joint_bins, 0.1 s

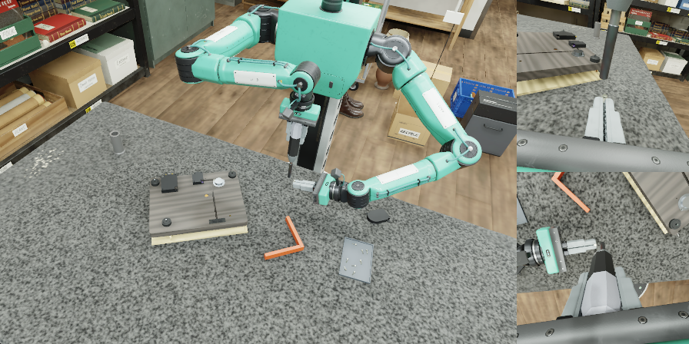R joints 89 11 -80 101 91 -100 85, 489 58 1054, 0 0 -100, 8 -100 0, 32. L joints 40 52 -71 104 142 -38 84, 486 90 860, 0 -97 -23, -100 0 0, 2. Torso joints 640. Base. Camera 1359 272 1751, -67 -25 -69, -40 91 6

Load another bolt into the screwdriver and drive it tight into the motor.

128 128 128 128 128 128 128 51 128 126 128 128 127 129 129 0 128 128 128 128
